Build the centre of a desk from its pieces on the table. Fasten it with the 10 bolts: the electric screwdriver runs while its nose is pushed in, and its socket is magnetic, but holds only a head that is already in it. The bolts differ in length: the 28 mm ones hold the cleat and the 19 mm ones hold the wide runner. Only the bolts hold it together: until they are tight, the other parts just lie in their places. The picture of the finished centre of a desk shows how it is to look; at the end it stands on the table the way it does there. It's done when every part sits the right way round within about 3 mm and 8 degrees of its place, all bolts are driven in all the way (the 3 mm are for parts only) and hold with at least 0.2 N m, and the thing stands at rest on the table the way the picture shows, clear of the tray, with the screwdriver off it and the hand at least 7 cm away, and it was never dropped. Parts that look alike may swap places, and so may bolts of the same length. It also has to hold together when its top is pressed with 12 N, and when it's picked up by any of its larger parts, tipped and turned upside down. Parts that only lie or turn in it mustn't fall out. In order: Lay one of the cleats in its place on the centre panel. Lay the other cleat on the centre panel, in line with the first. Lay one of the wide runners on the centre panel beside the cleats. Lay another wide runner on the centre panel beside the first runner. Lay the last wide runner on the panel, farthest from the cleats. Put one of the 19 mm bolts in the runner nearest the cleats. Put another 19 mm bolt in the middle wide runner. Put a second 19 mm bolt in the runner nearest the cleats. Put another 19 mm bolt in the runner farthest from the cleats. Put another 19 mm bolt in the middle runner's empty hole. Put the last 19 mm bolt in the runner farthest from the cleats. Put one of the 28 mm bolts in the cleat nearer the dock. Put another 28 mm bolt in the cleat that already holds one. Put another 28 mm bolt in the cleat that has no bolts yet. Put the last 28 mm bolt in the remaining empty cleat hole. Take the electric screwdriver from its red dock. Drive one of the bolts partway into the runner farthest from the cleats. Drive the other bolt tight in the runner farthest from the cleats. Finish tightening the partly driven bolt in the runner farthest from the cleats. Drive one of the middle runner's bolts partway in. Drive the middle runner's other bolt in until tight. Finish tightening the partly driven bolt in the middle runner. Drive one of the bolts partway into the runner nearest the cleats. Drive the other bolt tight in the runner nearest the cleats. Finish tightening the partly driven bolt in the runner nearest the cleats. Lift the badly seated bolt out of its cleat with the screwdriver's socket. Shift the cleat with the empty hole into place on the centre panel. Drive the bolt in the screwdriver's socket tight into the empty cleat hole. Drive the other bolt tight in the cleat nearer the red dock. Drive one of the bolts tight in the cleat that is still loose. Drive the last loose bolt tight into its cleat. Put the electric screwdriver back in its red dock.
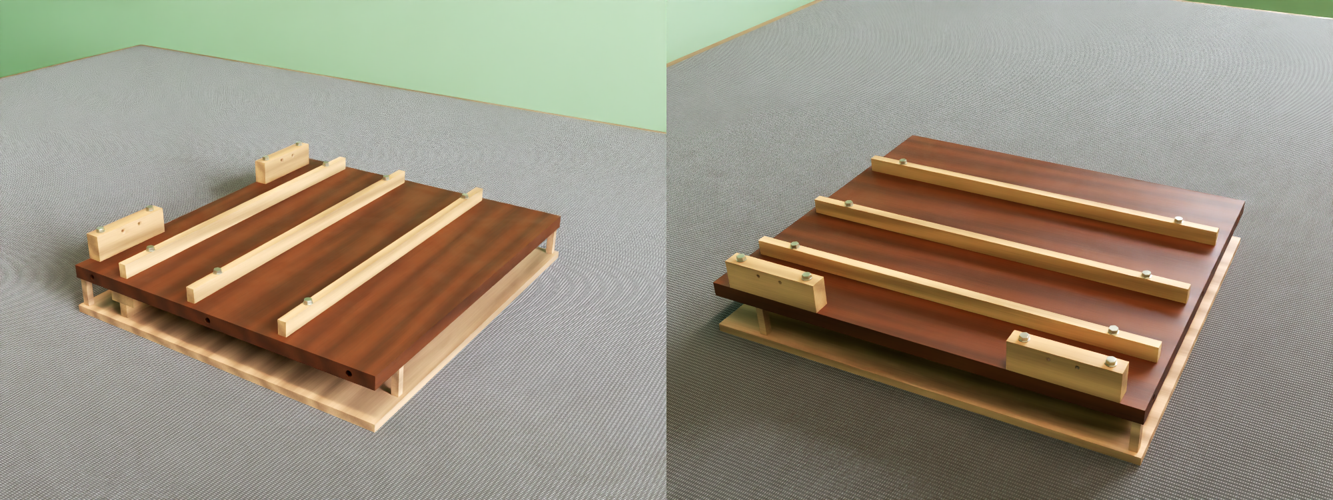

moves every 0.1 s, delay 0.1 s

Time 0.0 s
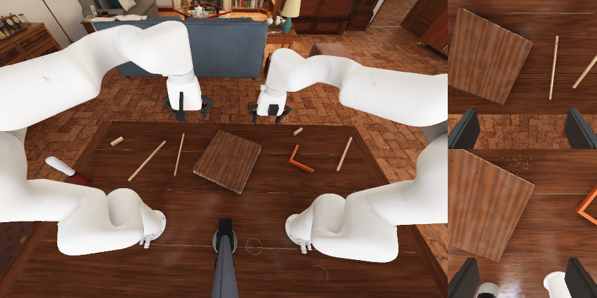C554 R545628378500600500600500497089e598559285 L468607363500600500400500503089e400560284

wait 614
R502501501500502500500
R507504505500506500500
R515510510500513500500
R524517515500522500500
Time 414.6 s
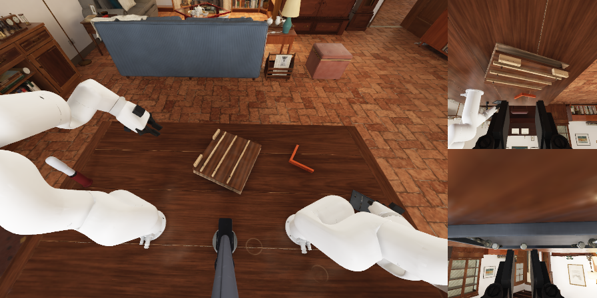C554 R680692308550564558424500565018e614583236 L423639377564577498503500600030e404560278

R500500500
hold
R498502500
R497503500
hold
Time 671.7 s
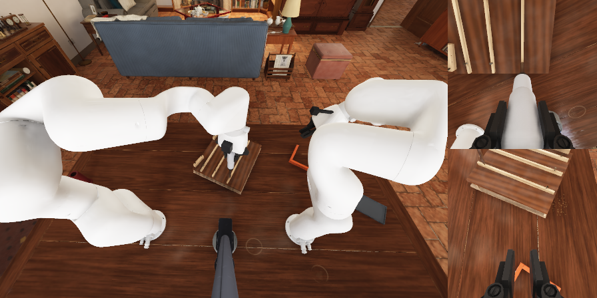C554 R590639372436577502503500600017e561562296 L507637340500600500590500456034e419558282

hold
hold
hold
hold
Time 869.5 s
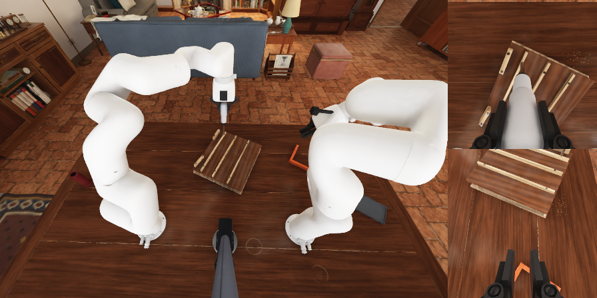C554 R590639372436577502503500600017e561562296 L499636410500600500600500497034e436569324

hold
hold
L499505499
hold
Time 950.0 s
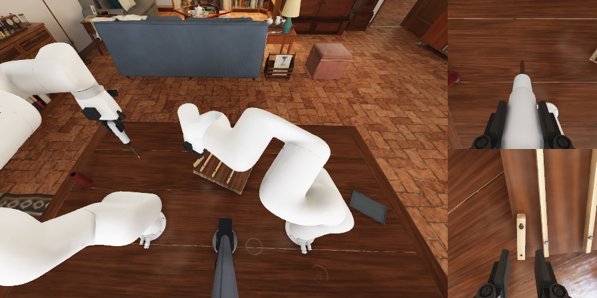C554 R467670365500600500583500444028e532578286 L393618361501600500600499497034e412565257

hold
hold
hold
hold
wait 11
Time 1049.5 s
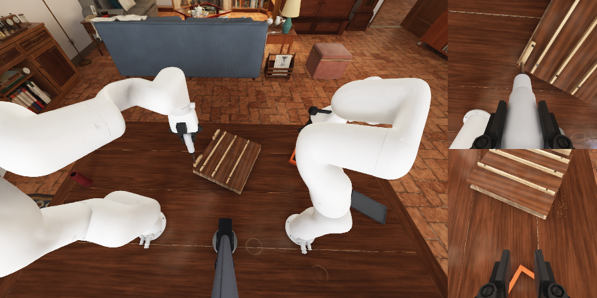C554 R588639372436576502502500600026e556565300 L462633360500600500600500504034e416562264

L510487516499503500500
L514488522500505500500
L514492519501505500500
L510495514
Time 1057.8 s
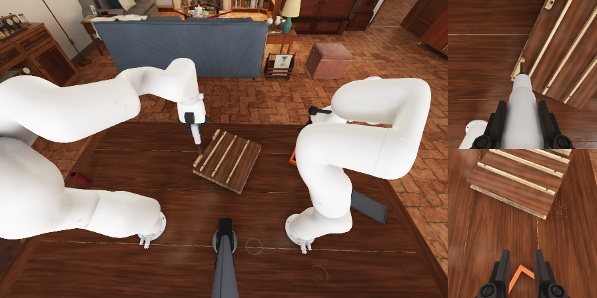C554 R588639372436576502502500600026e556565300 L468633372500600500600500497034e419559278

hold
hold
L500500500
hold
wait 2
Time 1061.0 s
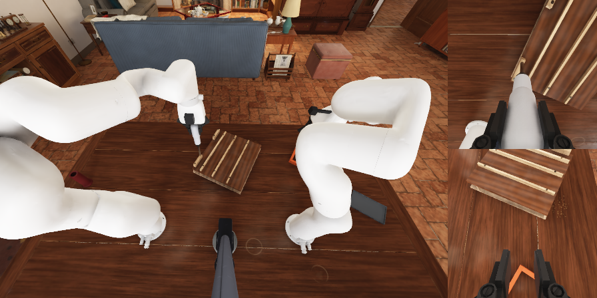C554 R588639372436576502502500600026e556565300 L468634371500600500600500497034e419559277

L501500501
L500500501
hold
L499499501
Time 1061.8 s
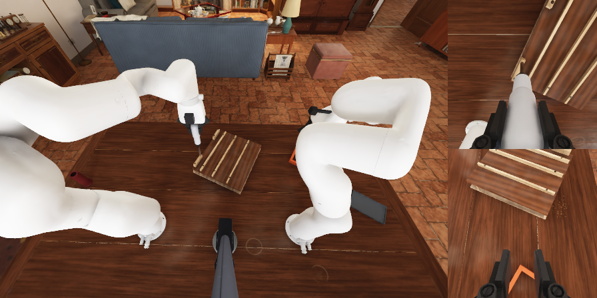C554 R588639372436576502502500600026e556565300 L468634372500600499600500497034e419559278

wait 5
L500501500
L500502500
L500503500
L500504499
hold
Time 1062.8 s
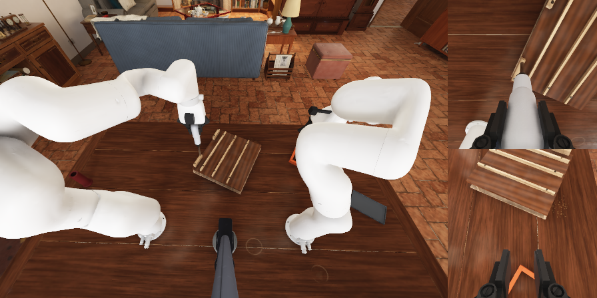C554 R588639372436576502502499600026e556565300 L468634372500600500600500497034e419559278

L499504499
hold
hold
hold
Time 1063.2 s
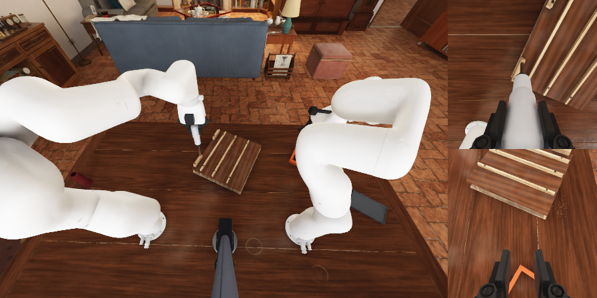C554 R588639372436576502502499600026e556565300 L468634372500600500600500497034e419559277

hold
L500504499
hold
hold
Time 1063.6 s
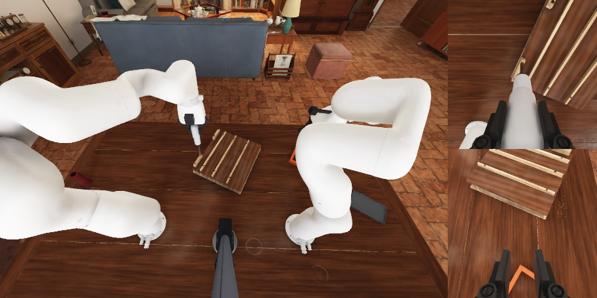C554 R588639372436576502502499600026e556565300 L468634372500600500600500497034e419559277

hold
hold
hold
L499504499
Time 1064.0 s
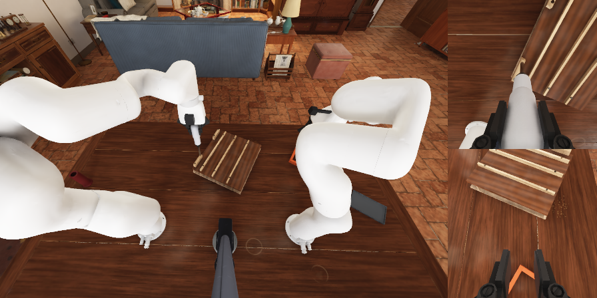C554 R588639372436576502502499600026e556565300 L468634371500600500600500497034e419559277

hold
hold
L500504500
hold
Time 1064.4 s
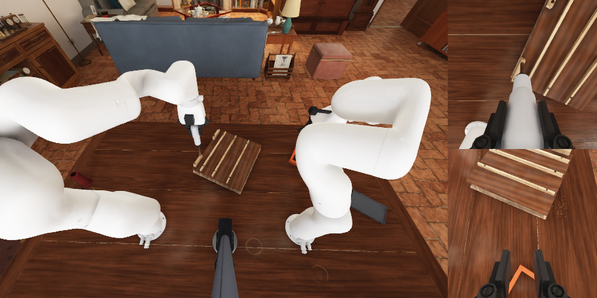C554 R588639372436576502502499600026e556565300 L468634371500600500600500497034e419559277

hold
hold
hold
hold
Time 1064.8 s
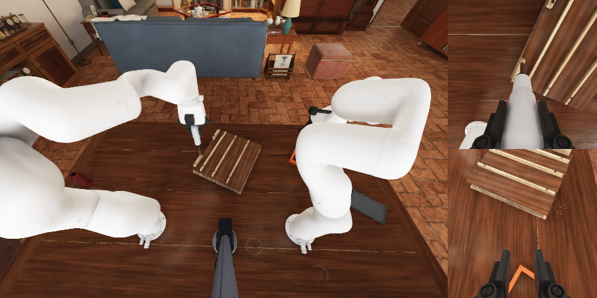C554 R588639372436576502502499600026e556565300 L468634372500600500600500497034e419559278

hold
hold
L499504499
hold
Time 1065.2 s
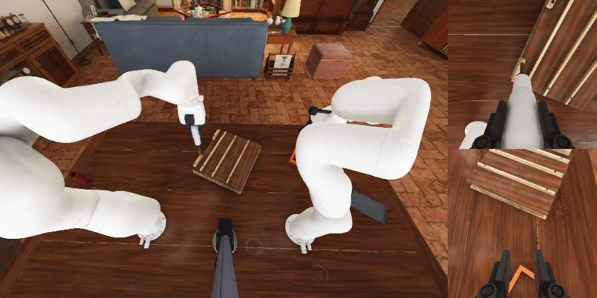C554 R588639372436576502502499600026e556565300 L468635372500600500600500497034e419559278

hold
hold
hold
L500504499
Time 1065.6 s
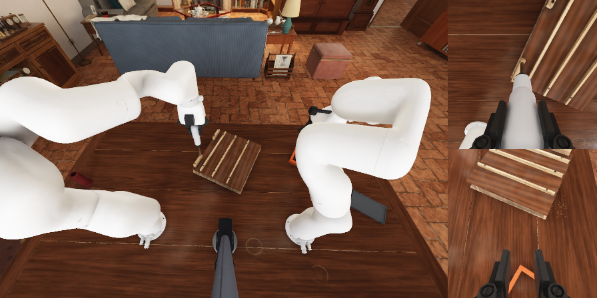C554 R588639372436576502502499600026e556565300 L468635371500600500600500497034e419559277

hold
hold
hold
hold
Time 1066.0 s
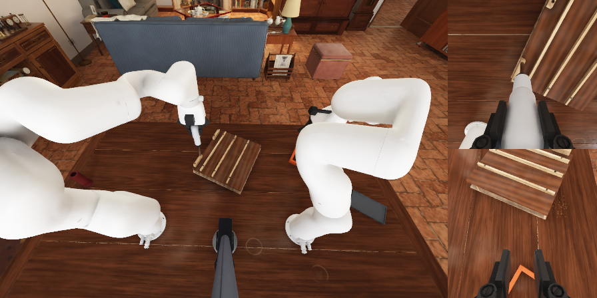C554 R588639372436576502502499600026e556565300 L468635371500600500600500497034e419559277

hold
L499504499
hold
hold
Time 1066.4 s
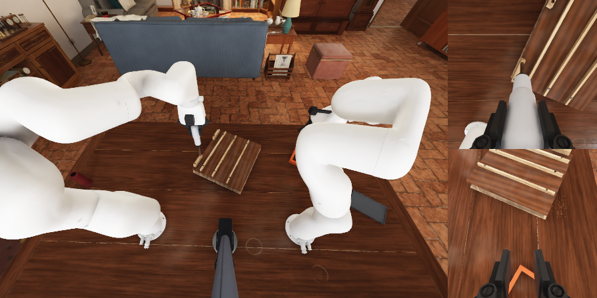C554 R588639372436576502502499600026e556565300 L468635371500600500600500497034e419559277

L500504500
hold
hold
hold
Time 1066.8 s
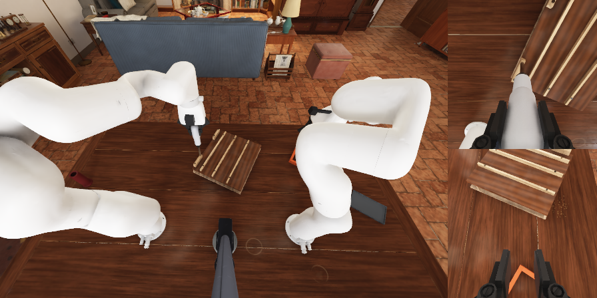C554 R588639372436576502502499600026e556565300 L468635372500600500600500497034e419559278

hold
hold
L499504499
hold
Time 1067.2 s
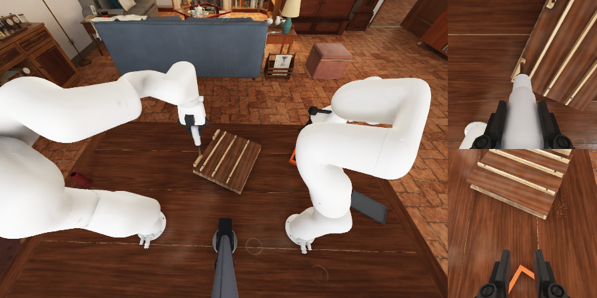C554 R588639372436576502502499600026e556565300 L468635372500600500600500497034e419559278

hold
hold
hold
L500504499
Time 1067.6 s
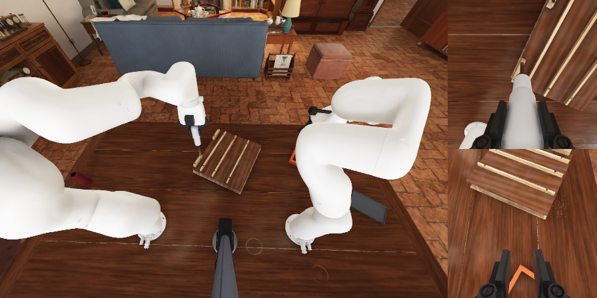C554 R588639372436576502502499600026e556565300 L468635371500600500600500497034e419559277

hold
hold
hold
hold
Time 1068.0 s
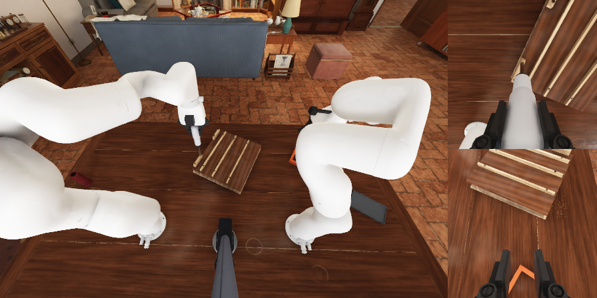C554 R588639372436576502502499600026e556565300 L468635371500600500600500497034e419559277

hold
L500504500
hold
L499504499
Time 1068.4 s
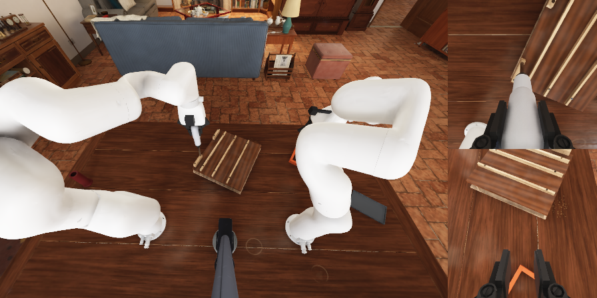C554 R588639372436576502502499600026e556565300 L468636371500600500600500497034e419559278

L499504499
hold
hold
hold
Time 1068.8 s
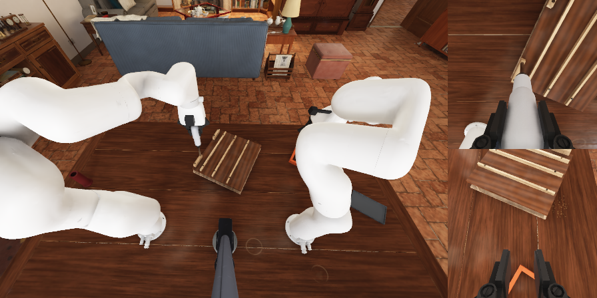C554 R588639372436576502502499600026e556565300 L468636372500600500600500497034e419559278

hold
L500504499
hold
hold
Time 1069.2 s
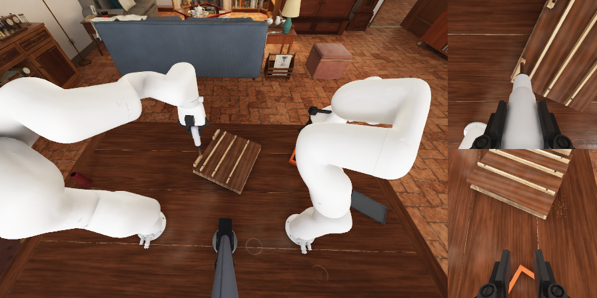C554 R588639372436576502502499600026e556565300 L468636371500600500600500498034e419559278

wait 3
L500505499
hold
hold
L499504499
hold
hold
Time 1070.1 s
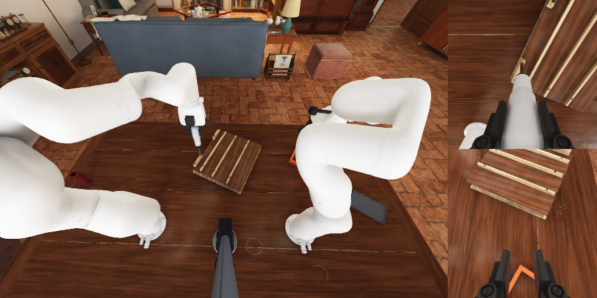C554 R588639372436576502502499600026e556565300 L468636371500600500600500497034e419559278

hold
hold
hold
hold
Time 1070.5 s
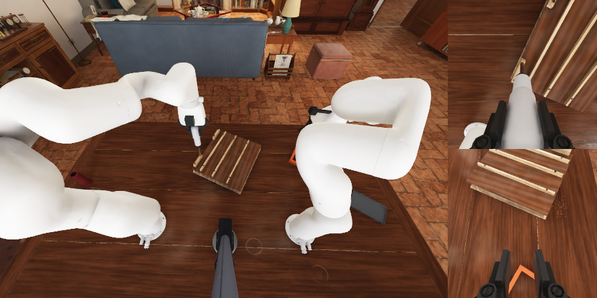C554 R588639372436576502502499600026e556565300 L468636371500600500600500497034e419559277

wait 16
L500503500500498500500
L500500500500494500500
L500499500500494500500
L500499500
L500499500
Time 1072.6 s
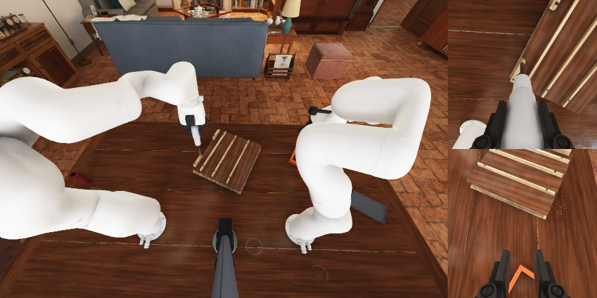C554 R588639372436576502502499600026e556565300 L468635372500600500600500503034e419559277

L500498500
L501497500
L501495501
L501494501
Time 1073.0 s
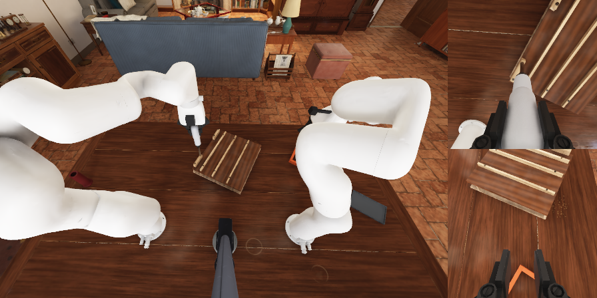C554 R588639372436576502502500600026e556565300 L468635371500600500600500504034e419559277

L500492501
L500492502
L503489505
L508489514
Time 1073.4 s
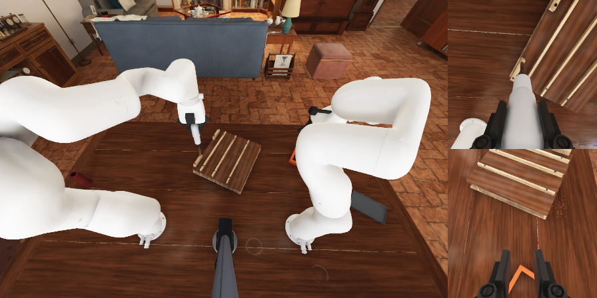C554 R588639372436576502502500600026e556565300 L468633372500600500600500504034e420559278

L514490527500502500500
L517493536
L521494540500502500500
L522495541500503500500
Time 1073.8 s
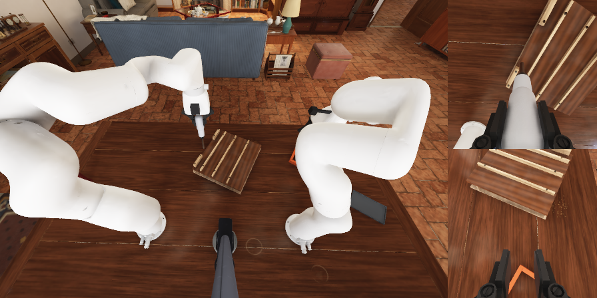C554 R588639372436577502502499600026e556565300 L474629382500600500600500502034e422558289

L521496540500503500500
L518495537501502499500
L515498528501502499500
L511498519
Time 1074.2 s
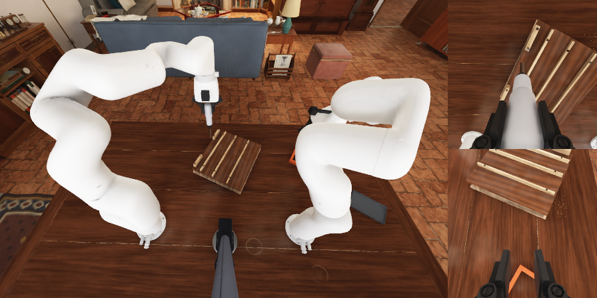C554 R588639372436577502503499600026e556565300 L482627399500600499600500498034e427561308

hold
L501498501
hold
hold
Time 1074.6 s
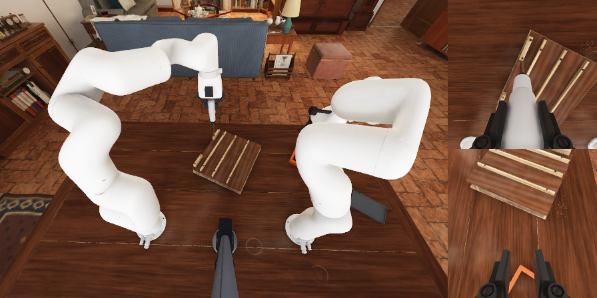C554 R588639372436577502503499600026e556565300 L485627404501600500600499497034e429563313

hold
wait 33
L500501501
L500504502
L500505502
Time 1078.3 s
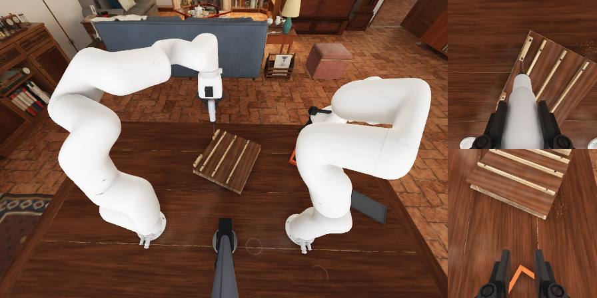C554 R588639372436576502502500600026e556565300 L485628404501600500600499497034e429563313

L500504502
L500503502
L500505502
L500505502
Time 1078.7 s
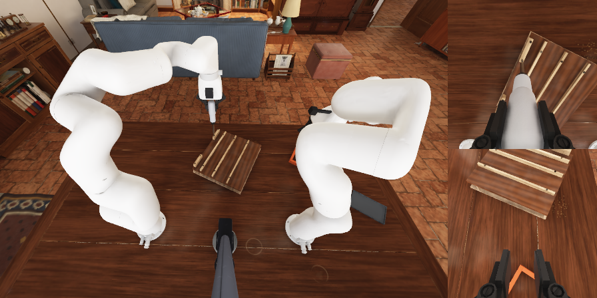C554 R588639372436576502502500600026e556565300 L485630405501600500600499497034e429563314

L500504502
hold
hold
hold
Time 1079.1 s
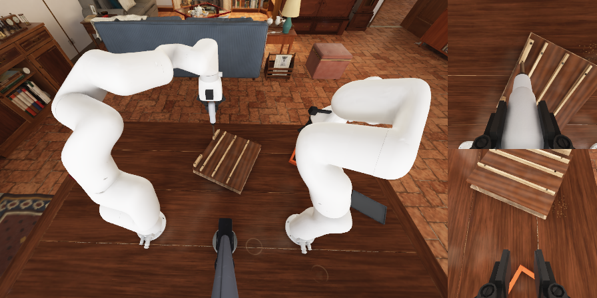C554 R588639372436576502502500600026e556565300 L485632406501600500600499497034e429564315

L500499500
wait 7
L501499500
hold
L501500500
hold
hold
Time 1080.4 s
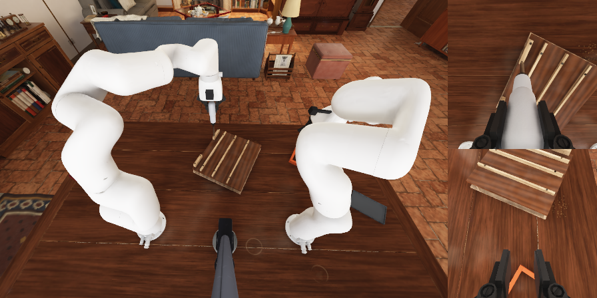C554 R588639372436576502502500600026e556565300 L485632406501600500600499497034e429564315

hold
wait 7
L500500500
L500501500
hold
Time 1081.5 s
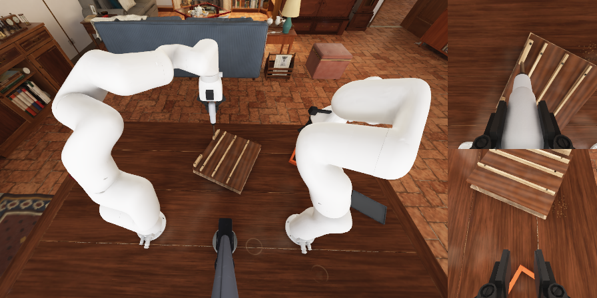C554 R588639372436576502502500600026e556565300 L485632406501600500600499497034e429564315

hold
L500500500
hold
L500500500
L500500500
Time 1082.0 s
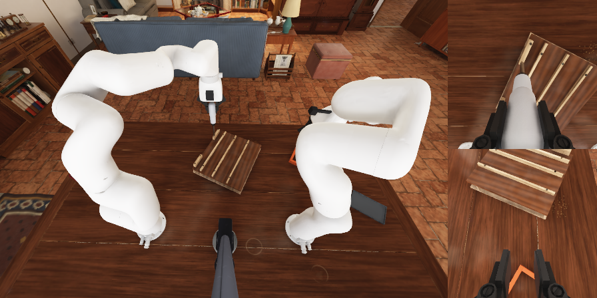C554 R588639372436576502502500600026e556565300 L485633406501600500600499497034e429564315

hold
L500501500
hold
hold
hold
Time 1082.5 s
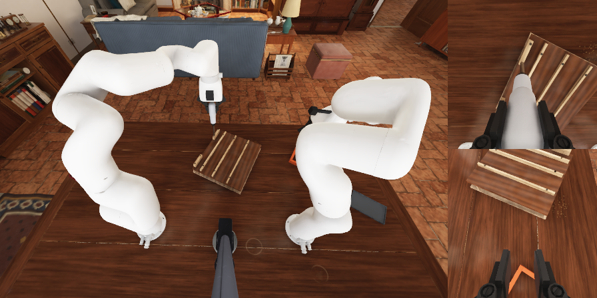C554 R588639372436576502502500600026e556565300 L485633406501600500600499497034e429564315

hold
hold
L500500500
hold
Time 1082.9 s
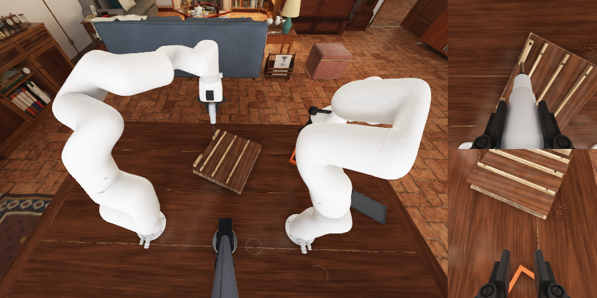C554 R588639372436576502502499600026e556565300 L485633406500600500600499497034e429564315

hold
hold
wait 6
L499500500
hold
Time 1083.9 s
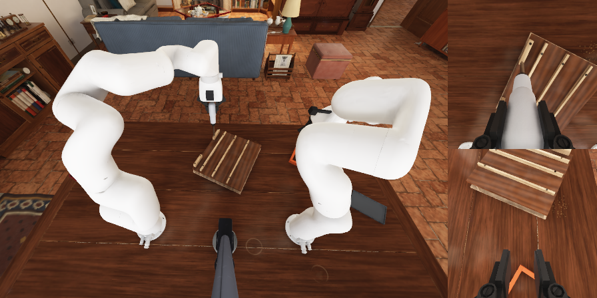C554 R588639372436576502502500600026e556565300 L485633406500600500600500497034e429564315

L499500501
L499499500
hold
L501500499
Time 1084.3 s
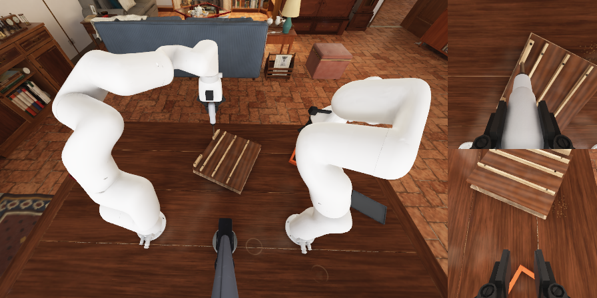C554 R588639372436576502502500600026e556565300 L485633406500600500600500497034e429564315

hold
L502500500
hold
hold
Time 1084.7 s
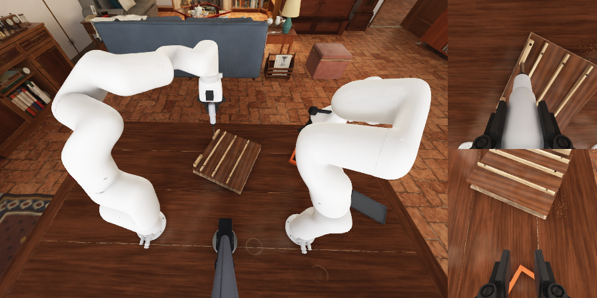C554 R588639372436576502502500600026e556565300 L485633406500600500600500497034e429564315

L500500501
hold
L499500501
hold
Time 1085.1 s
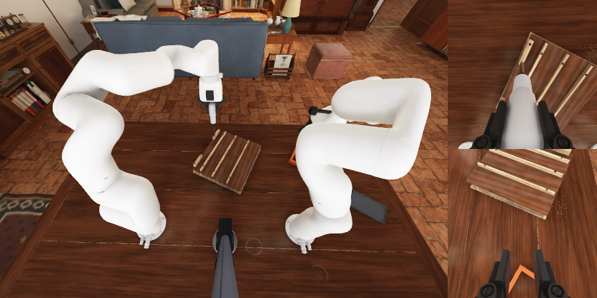C554 R588639372436576502502500600026e556565300 L485633406500600500600499497034e429564315

hold
hold
hold
hold
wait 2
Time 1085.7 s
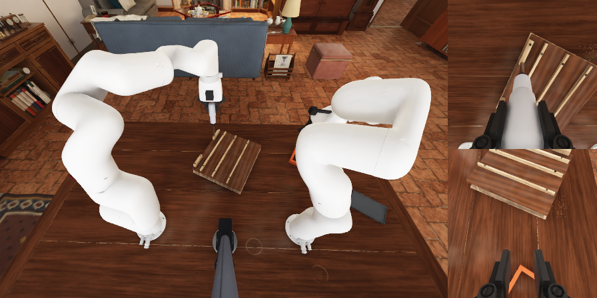C554 R588639372436576502502500600026e556565300 L485633406501600500600499497034e429564315

hold
L500498499
L500496499
L500495499500504500500
L500494499500509500500
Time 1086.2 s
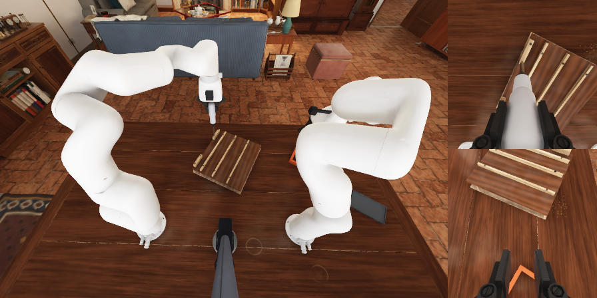C554 R588639372436576502502500600026e556565300 L485633406500600500600500496034e429564315

L500492499500514500500
L499490499500517500500
L499490498500519500500
L499491498500518500500
